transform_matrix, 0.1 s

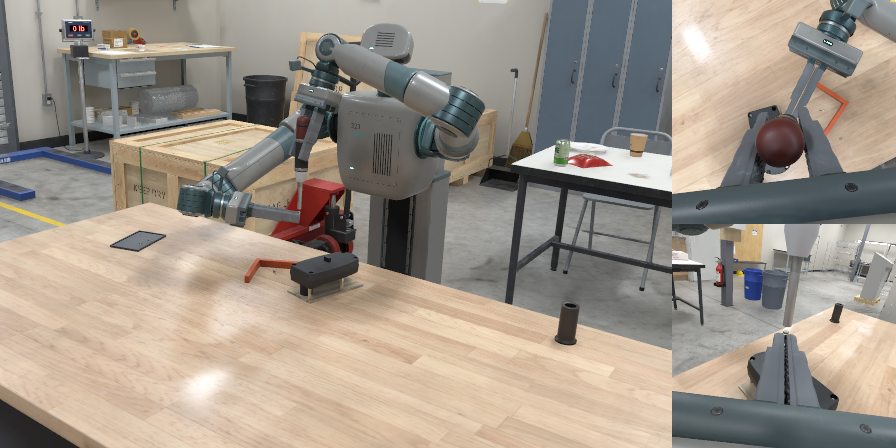R 573 64 185, -57 81 -13, 82 57 0, 2. L 571 72 347, 33 -12 -94, -35 -94 0, 33. Camera 1917 1129 730, -78 -54 -31, -58 81 3
right matrix: -0.075 0.820 -0.568 0.573 0.106 0.573 0.813 0.064 0.992 0.001 -0.129 0.185; gripper: 0.002
left matrix: 0.879 -0.345 0.329 0.571 -0.323 -0.939 -0.122 0.072 0.351 0.001 -0.936 0.347; gripper: 0.033

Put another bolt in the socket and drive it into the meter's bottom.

right matrix: -0.075 0.820 -0.568 0.574 0.106 0.573 0.813 0.064 0.992 0.001 -0.129 0.186; gripper: 0.000
left matrix: 0.879 -0.345 0.328 0.570 -0.322 -0.939 -0.123 0.072 0.351 0.002 -0.937 0.342; gripper: 0.015
